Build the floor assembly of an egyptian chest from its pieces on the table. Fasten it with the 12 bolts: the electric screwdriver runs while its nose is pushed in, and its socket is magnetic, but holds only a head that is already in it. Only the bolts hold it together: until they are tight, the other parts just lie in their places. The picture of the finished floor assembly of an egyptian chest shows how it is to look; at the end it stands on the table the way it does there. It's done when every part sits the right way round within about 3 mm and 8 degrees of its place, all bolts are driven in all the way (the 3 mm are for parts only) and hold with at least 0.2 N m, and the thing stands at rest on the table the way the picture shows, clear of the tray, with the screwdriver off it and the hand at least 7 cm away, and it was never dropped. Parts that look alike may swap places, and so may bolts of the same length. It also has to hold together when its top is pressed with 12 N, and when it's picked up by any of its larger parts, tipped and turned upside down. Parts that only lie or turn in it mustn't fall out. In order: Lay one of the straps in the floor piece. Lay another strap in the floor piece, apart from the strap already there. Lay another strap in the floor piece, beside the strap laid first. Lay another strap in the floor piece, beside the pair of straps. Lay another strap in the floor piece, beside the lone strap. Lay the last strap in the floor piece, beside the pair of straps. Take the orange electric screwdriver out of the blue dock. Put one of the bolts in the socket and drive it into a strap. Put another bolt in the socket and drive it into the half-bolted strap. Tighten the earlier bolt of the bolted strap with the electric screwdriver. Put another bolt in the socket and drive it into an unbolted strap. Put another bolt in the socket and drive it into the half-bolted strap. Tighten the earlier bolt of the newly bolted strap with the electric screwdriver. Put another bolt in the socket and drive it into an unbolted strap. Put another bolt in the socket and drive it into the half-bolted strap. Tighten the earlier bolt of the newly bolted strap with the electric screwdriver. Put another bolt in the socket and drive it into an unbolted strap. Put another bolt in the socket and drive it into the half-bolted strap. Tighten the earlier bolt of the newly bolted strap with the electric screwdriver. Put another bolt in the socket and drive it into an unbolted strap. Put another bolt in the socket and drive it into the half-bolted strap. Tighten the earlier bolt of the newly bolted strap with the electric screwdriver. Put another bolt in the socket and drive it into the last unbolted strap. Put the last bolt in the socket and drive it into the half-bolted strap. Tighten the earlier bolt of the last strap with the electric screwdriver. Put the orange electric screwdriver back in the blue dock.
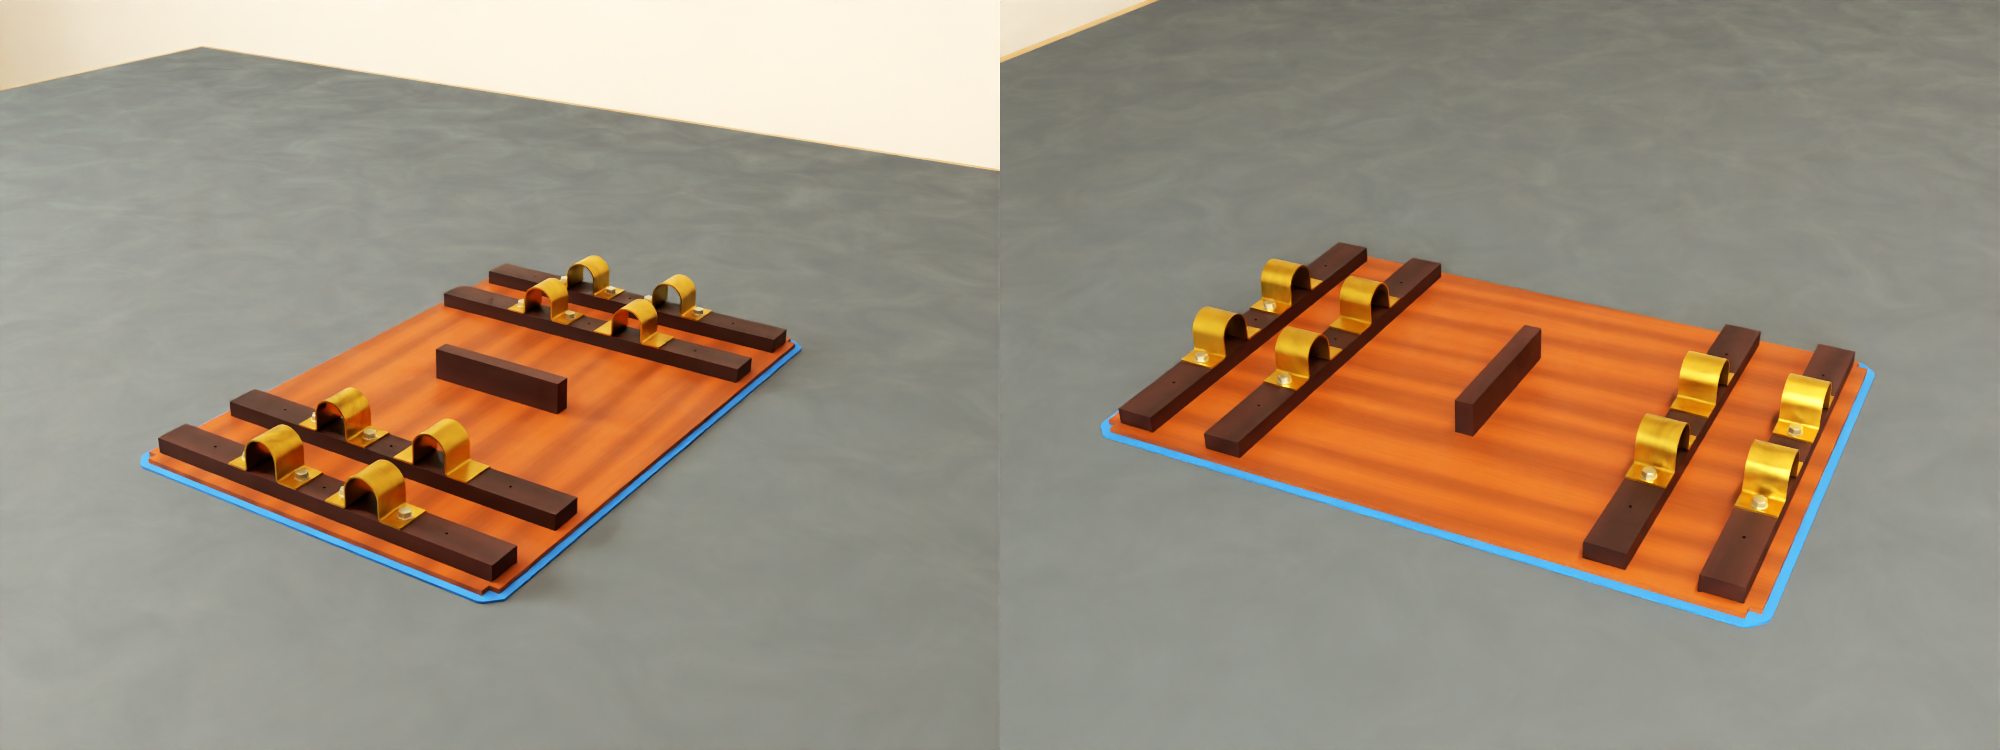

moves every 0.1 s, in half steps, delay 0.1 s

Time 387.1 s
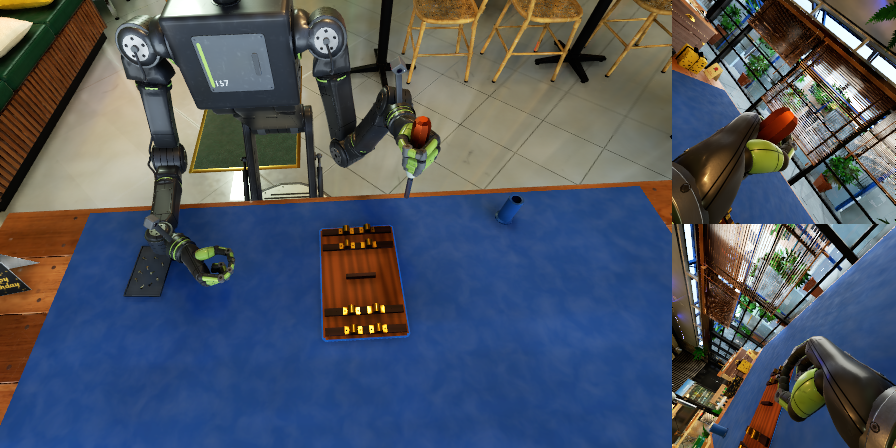C557 R438675335599497511511501401000t518539606i520552608m506545564r489543557l478541551e371684428 L524612349449496414414512550000t535434602i520463569m505464569r491468565l479470563e506685434

R501498501501500499500 L403476485500510497500t498495497e529492489
L401478483500510497500i501491487e526488478
L399478483500510497500e511488465
Ri500497498 L400480485500508497500e497488456
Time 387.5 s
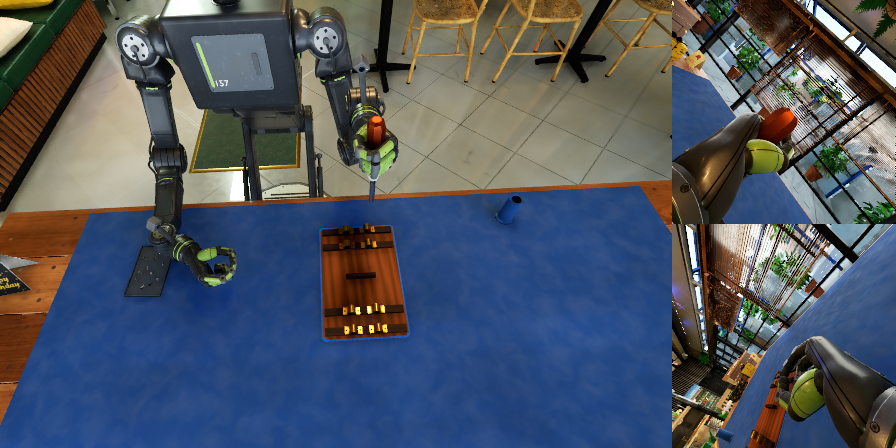C557 R439675335599493510511501401000t518539606i520552608m506545564r489543557l478541551e371684428 L500608345443496418419513557000t535434602i520463569m505464569r491468565l478470562e510682430

L401480483500508497500e494486453
L400482482500510497500e494482450
L400484482500510497500e500478448
R500498503t501504498 L400486482500510497500e497476445
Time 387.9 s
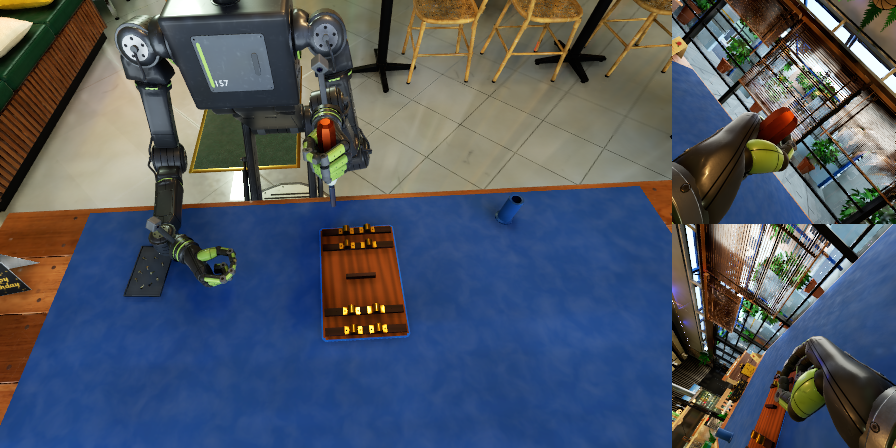C557 R439675335599493510511501401000t518539606i519552608m506545564r489543557l478541551e371684428 L478604341437496422423515562000t535434602i520463569m505464569r491468565l478470562e508679420

L401486483501510499500e496470443
L403486485501510499500e500464439
L401486483500510497500e504456435
L403488485500508497500e502452435
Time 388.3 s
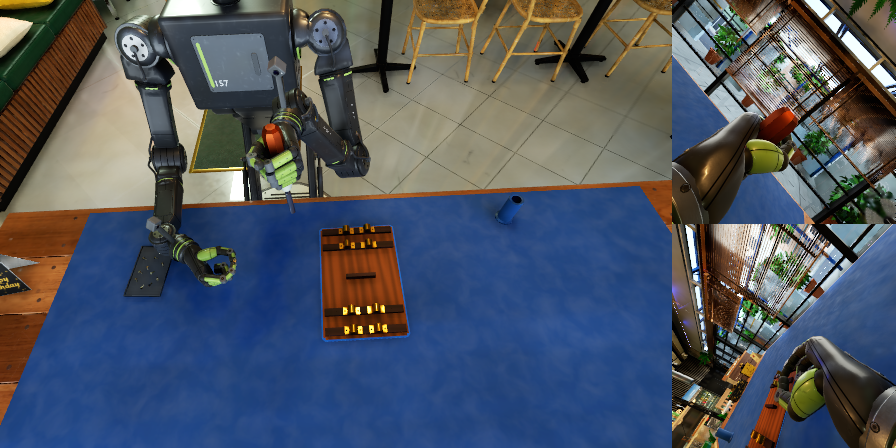C557 R439675335599493510511501401000t518539606i519552608m506545564r489543557l478541551e371684428 L459602337433496426427515566000t535434602i520463569m505464569r491468565l478470562e507673411

L403490485500508497500i502491487e497446436
L401490483500510497500e493442438
L408492482500510497500e476454448
L420492485500508497500t499498499r498489486
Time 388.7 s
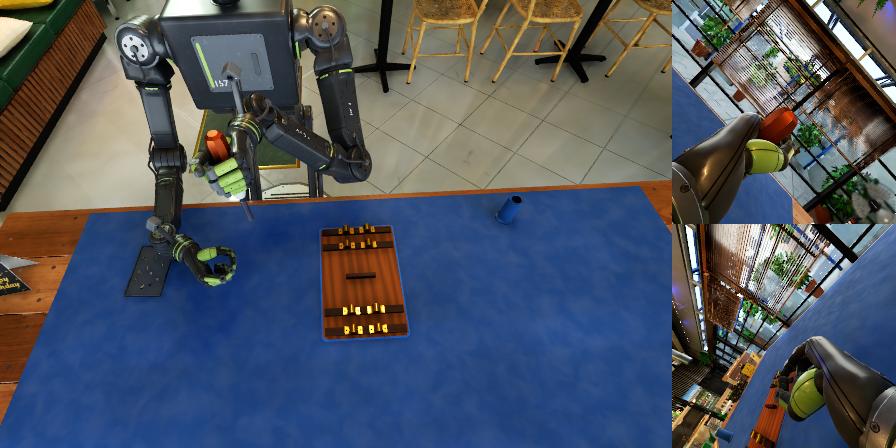C557 R439675335599493510511501401000t518539606i519552608m506545564r489543557l478541551e371684428 L435600333427496431432517571000t535434602i520463569m505464569r491468565l478470562e504660395

L434494491501508499500t499500500l500489483e457486481
L455494496
L476494498500502497500r499489486
L490496501
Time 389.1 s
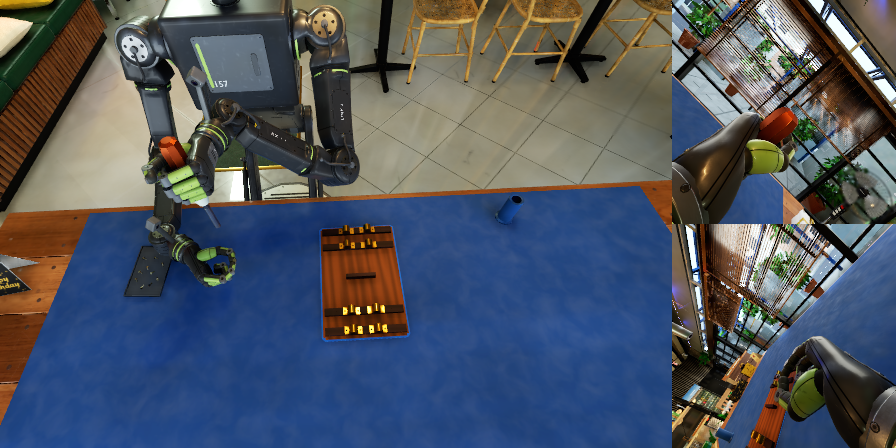C557 R439675335599493510511501401000t518539606i519552608m506545564r489543557l478541551e371684428 L423600330425496434435517574000t535436603i520463569m505464569r490468565l479470562e497658392

L499496501
Li501490488
hold
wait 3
Lt498497499
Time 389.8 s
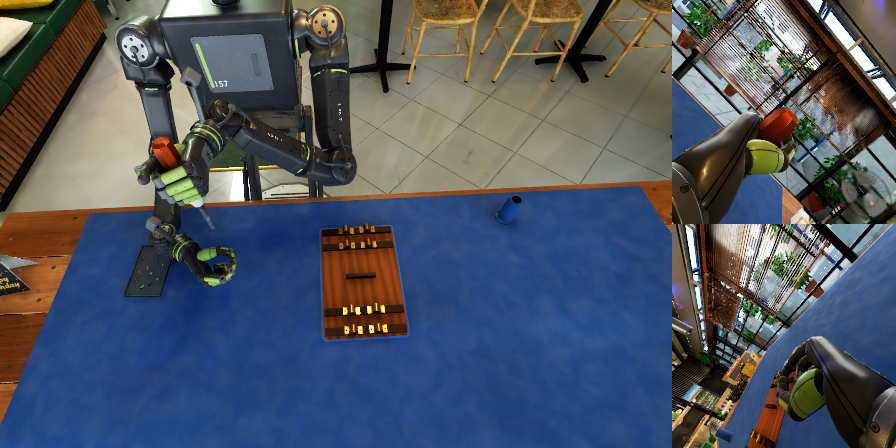C557 R439675335599493510511501401000t518539606i519552608m506545564r489543557l478541551e371684428 L421600330424496435435518574000t535436602i520463569m505464569r491468565l479470562e496658392

Lt498497498i501490488
hold
Lt499498499
Lt499498499l499490483
hold
Lt499497499
hold
Lt498497498
Lt498496498
Lt498496497
hold
Lr500489487
hold
hold
Lt498496498l500489484
hold
Lr499489486
hold
Lt498495497
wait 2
L500502503501504499500l499490483
L498510504501508499500m500490488
Rt500504497 L500526506501516499500e535510511
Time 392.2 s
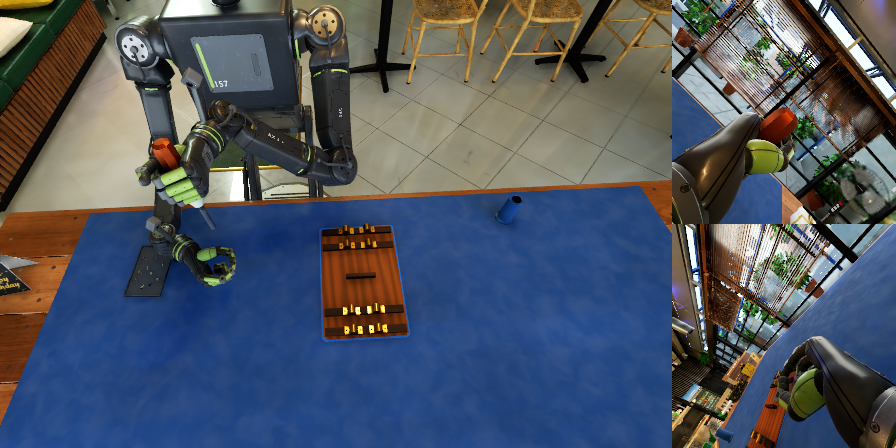C557 R439675335599493510511501401000t518539606i519552608m506545564r489543557l478541551e371684428 L421601330423496436437518575000t535435602i520463569m505464569r491468565l478470563e496658392

L501540507501524499500t498495497r498489486
Rt500504498 L501550507503528497500e563514523
L498556510502532496500t499497499
L498558510502532496500t500499499i501490489e566504523
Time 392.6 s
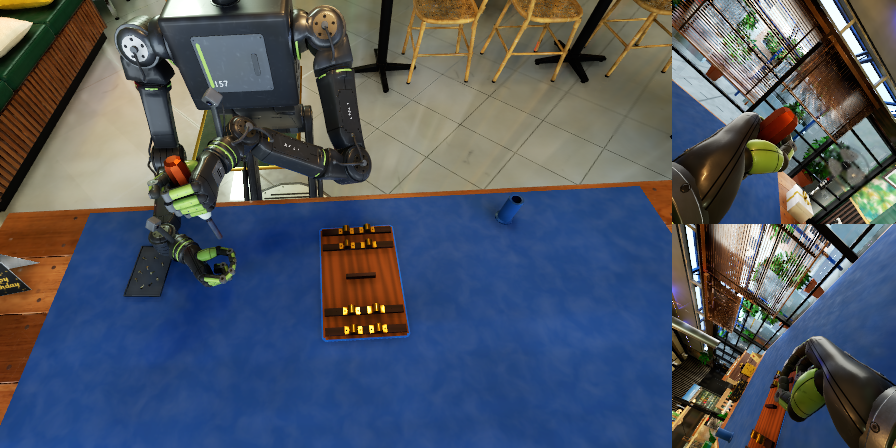C557 R439675335599493510511501401000t518539606i519552608m506545564r489543557l478541551e371684428 L420612332412498453454518587000t535435602i520463569m506464569r491468565l478470563e509662398

L500556508503532497500t500499499
L501550507503526497500r499489486
L500544506503518497500t499498499e532500514
L500536503500510497500
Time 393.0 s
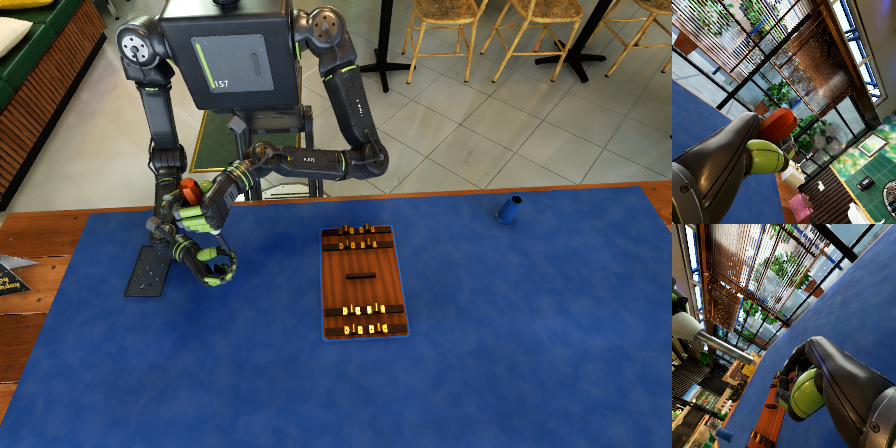C557 R439675335599493510511501401000t518539606i519552608m506545564r489543557l478541551e371684428 L419623334405499470470516594000t535436602i520463569m506464569r491468565l478470562e517663401

L501526501t498497499e510504510
L501518501
L499510501
L499504501t499496498
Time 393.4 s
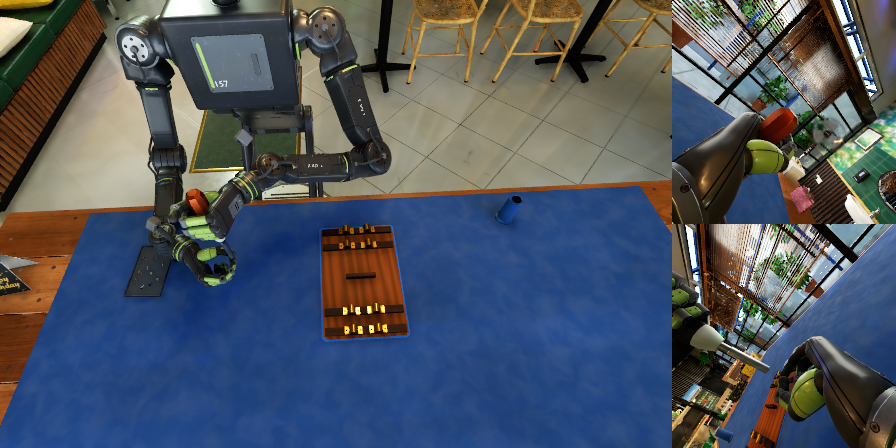C557 R439675335599493510511501401000t518539606i519552608m506545564r489543557l478541551e371684428 L419629334404499472473517595000t535436603i520463569m506464569r491468565l478470562e519664404

Li502490488
hold
Lt498496497
Lt499498498
Lt499499499
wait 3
Li501490488
Lr500489486
hold
hold
Lt499498499r499489486
Lt499497499
hold
hold
Lt499496498
hold
hold
Lt499498498
Lt499498499
hold
Lt499498499
Lr498489486
Lt499497498
hold
hold
L500498503t498496497
L500500503m499490488r499489486
L500502503
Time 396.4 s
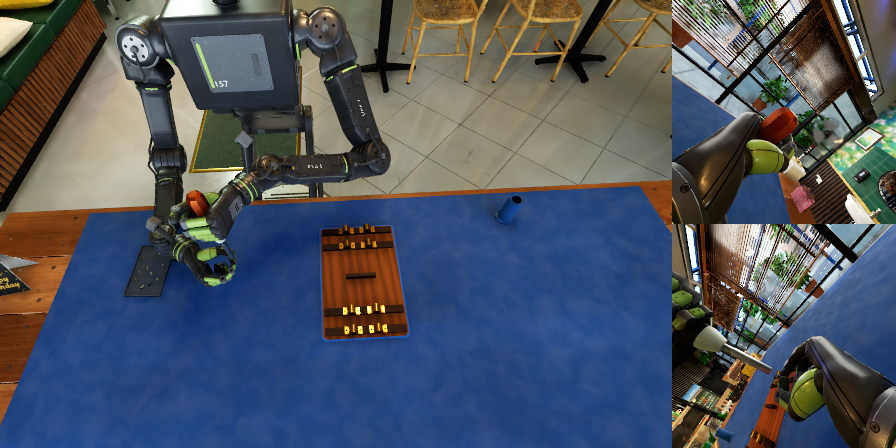C557 R439675335599493510511501401000t518539606i519552608m506545564r489543557l478541551e371684428 L419629334404499472473517595000t535436602i520463569m506464569r491468565l478470562e519665405

L503504503499498499500t499497499
L503504503499496499500t499499500
R500496503 L501504504500496500500t500499500
L500502503500498500500
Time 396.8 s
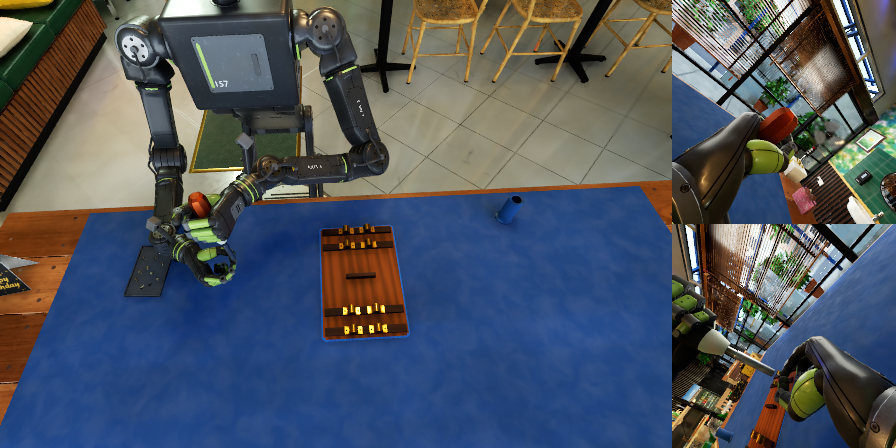C557 R439675335599493510511501401000t518539606i519552608m506545564r489543557l478541551e371684428 L420631334405499470470517594000t535436603i520463569m505464569r491468565l478470562e517667407

L500502503t499498499
Lt499497498
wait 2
Lt498496498
Lm500490488
hold
Lt499498499
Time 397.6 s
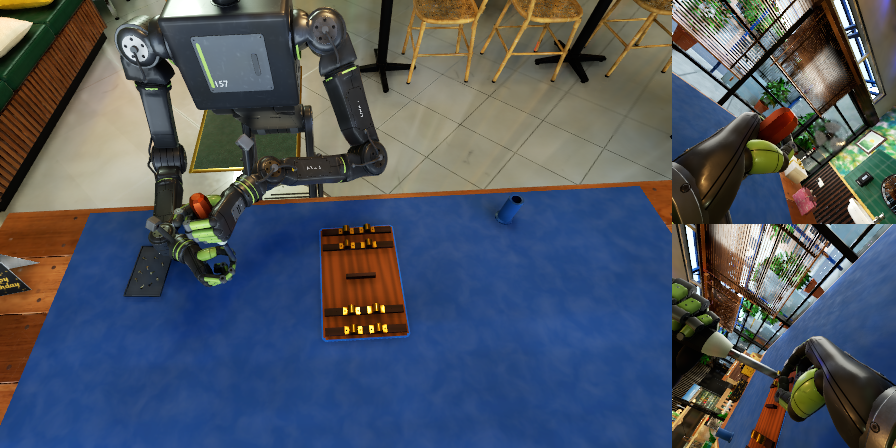C557 R439675335599493510511501401000t518539606i519552608m506545564r489543557l478541551e371684428 L420632334405498470470517594000t535437603i520463569m505464569r491468565l478470562e517668407

hold
Lt500499499r500489486
hold
Lt499498499
hold
Lt499497498
Lr499489486
Lt499496498
L499498501t498496498
L500500500m500491488
Lt499498499l500489483
L500500503
L500500503500502500500t500499499
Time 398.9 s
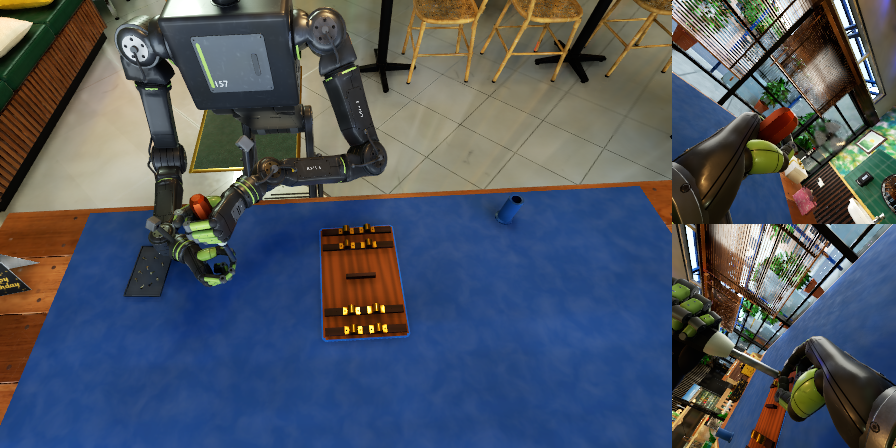C557 R439675335599493510511501401000t518539606i519552608m506545564r489543557l478541551e371684428 L420632334405498470470517594000t535436603i520463569m505464569r491468565l479470563e517668407

L500498503500504500500
L501498504500506497500t499498499r498489486
L501498504500506497500
L500498506499506499500t499497499
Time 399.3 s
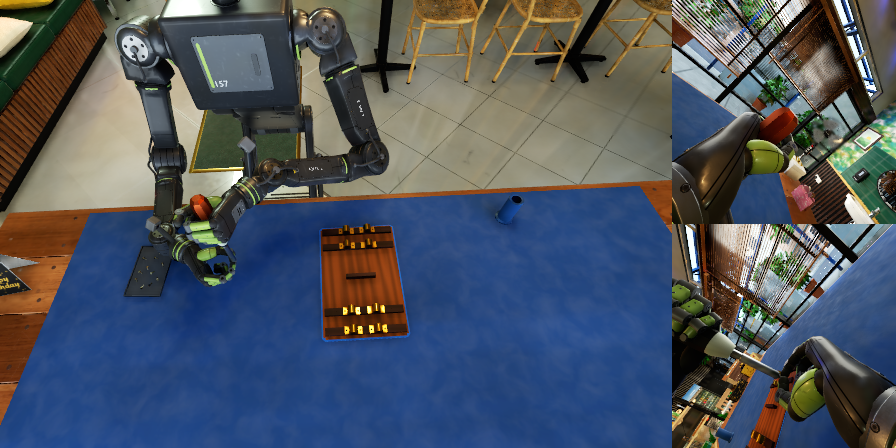C557 R439675335599493510511501401000t518539606i519552608m506545564r489543557l478541551e371684428 L420632334404499473473517595000t535437603i520463569m505464569r491468565l479470563e518667407

hold
L498498504t498496498
Lt499498499
L499496501500496500500
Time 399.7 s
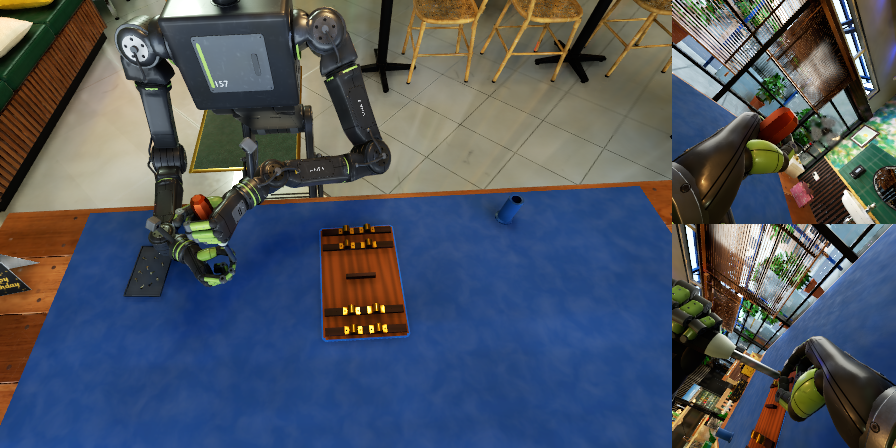C557 R439675335599493510511501401000t518539606i519552608m506545564r489543557l478541551e371684428 L419633335403499475475517595000t535436603i520463569m505464569r491468565l479470563e519667407

L499496499500494500500l499490484
L500496497500492500500
L502498496500492500500e490506501
L503498497499492499500r499489487
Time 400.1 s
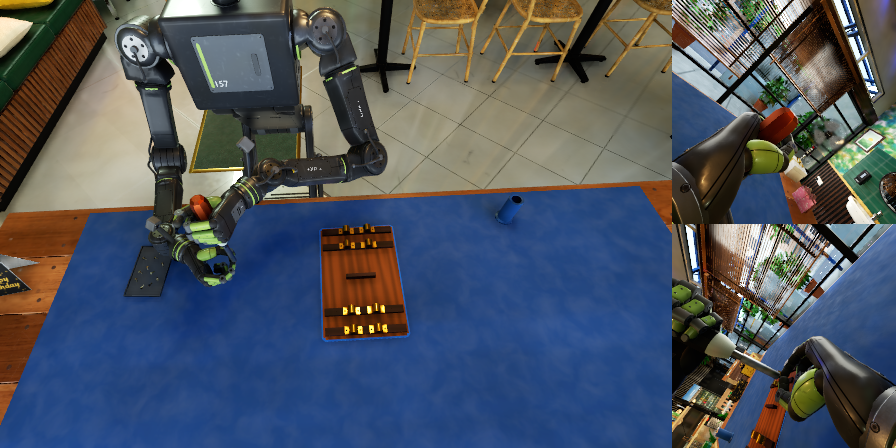C557 R439675335599493510511501401000t518539606i519552608m506545564r489543557l478541551e371684428 L420633334405498470470517594000t535437603i520463569m505464569r491468565l478470563e517669408

L503496500499494499500
L503496500500494500500
L501496501497494500500
L500498503499496499500
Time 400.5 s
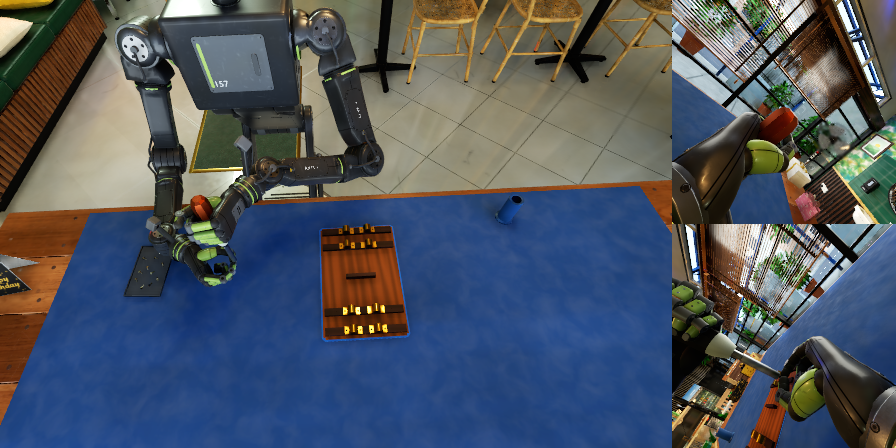C557 R439675335599493511511501401000t518539606i519552608m506545564r489543557l478541551e371684428 L420632333406498466466517592000t535437603i520463569m505464569r491468565l478470563e515670408

hold
L498498504499504499500
L498498504499506499500t499497498
L498498504501506499500t499498498
